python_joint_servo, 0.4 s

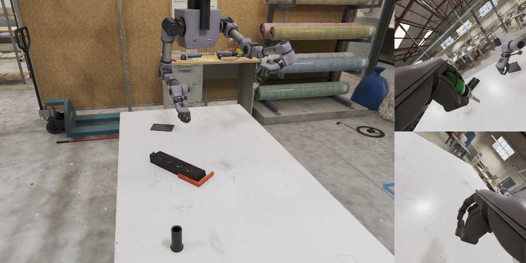R joints -20 2 108 1 -43 -9, 386 -288 73, 15 -11 -98, 98 14 13, 0, tips 15 40 108, 21 51 109, 5 44 66, -12 42 59, -27 39 54. L joints 64 -1 43 67 -102 -76, 649 54 385, -6 -47 -88, 8 88 -47, 29, tips 15 -24 124, 22 -68 125, 5 -68 125, -12 -43 56, -28 -40 51. Torso joints 563. Base. Camera 1844 -993 831, -78 43 -45, 47 88 2
right.servo_j([-0.356, 0.033, 1.892, 0.009, -0.743, -0.159])
right.gripper.move(0.000)
right.move_thumb(0.015, 0.040, 0.108)
right.move_index(0.021, 0.051, 0.109)
right.move_middle(0.005, 0.044, 0.066)
right.move_ring(-0.012, 0.042, 0.059)
right.move_little(-0.027, 0.039, 0.054)
left.servo_j([1.118, -0.019, 0.747, 1.167, -1.772, -1.319])
left.gripper.move(0.029)
left.move_thumb(0.015, -0.024, 0.124)
left.move_index(0.022, -0.068, 0.125)
left.move_middle(0.005, -0.068, 0.125)
left.move_ring(-0.012, -0.043, 0.056)
left.move_little(-0.028, -0.040, 0.051)
torso.move(0.563)
base.move(0.000, 0.000, 0.000)

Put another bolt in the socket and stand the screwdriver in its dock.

right.servo_j([-0.313, 0.022, 1.923, 0.283, -0.701, -0.570])
right.gripper.move(0.001)
right.move_thumb(0.016, 0.044, 0.106)
right.move_index(0.021, 0.049, 0.108)
right.move_ring(-0.011, 0.042, 0.059)
left.servo_j([1.120, -0.019, 0.745, 1.167, -1.772, -1.319])
left.gripper.move(0.014)
left.move_thumb(0.019, -0.060, 0.110)
left.move_index(0.022, -0.051, 0.120)
left.move_middle(0.004, -0.050, 0.117)
